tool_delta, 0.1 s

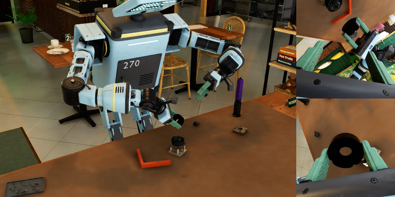R 124 700 1336, 62 68 38, 16 37 -92, 59. L 235 615 1425, -70 57 -43, -7 -66 -75, 80. Camera 870, 0 40 91, 100 1 0

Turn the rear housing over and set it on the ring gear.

R492504513487476492490 L509475479522516504500
